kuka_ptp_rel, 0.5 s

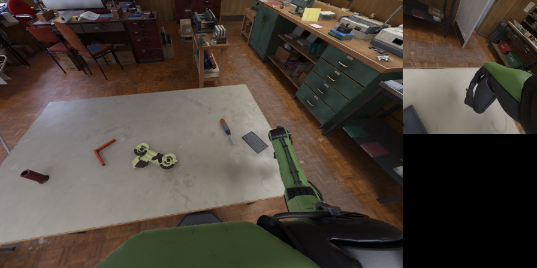R joints 14 30 74 -105 116, 411 -472 802, 7 6 -100, -61 -79 -9, 0, tips 19 41 106, 20 53 107, 6 45 65, -10 43 57. Torso joints 764. Base. Head -5 54. Camera 122 -8 1510, 59 -5 -81, -9 -100 0

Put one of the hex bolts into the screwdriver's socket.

PTP_REL {A1 1.36, A2 -1.47, A3 0.25, A4 0.22, A5 -2.03}
SET_base({forward 0.0, left 0.0, turn_left 0.17})
